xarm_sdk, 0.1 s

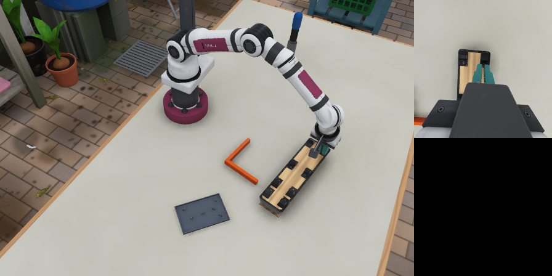R 525 3 829, 6 32 -94, 98 -19 0, 5. Camera 539 -804 1764, -31 55 -78, 87 49 1
arm.set_servo_cartesian([525.0, 2.8, 829.4, -179.8, -19.1, 79.0])
arm.set_gripper_position(56)

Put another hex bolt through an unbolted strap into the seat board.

arm.set_servo_cartesian([527.1, 5.1, 825.4, -179.8, -19.1, 79.0])
